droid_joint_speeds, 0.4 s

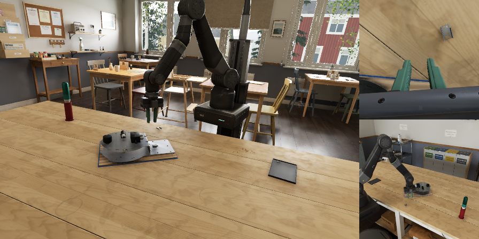R joints 23 46 98 8 34 -89, 459 -218 829, 7 5 -100, -87 49 -4, 26. Torso joints 463. Base. Camera 1284 478 1227, -79 -50 -34, -55 83 5

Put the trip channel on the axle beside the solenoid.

[0.04, 0.04, 0.36, -0.27, -0.34, -0.48, 0.76, 0.000, 0.000, 0.000, 0.000]
